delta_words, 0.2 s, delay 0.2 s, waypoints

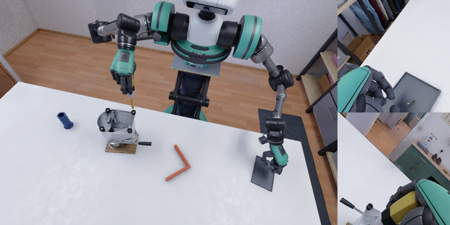R -122 499 484, -4 99 -16, -8 -16 -98, 26, tips 15 23 124, 24 65 125, 6 64 125, -10 44 56, -22 42 51. L 498 800 305, -16 98 -11, -58 0 81, 2, tips 17 -34 106, 19 -60 107, 7 -44 74, -10 -41 66, -21 -39 59. Base. Camera 851, 4 80 60, 100 -5 0

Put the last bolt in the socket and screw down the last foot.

R up 1 tipaway 1 close 15t502528491i497484495m500489495r500500500l500500500 L left 1 down 19 tipaway 0 close 1t500500500i500500500m500500499r500500499l500500500 B500500500
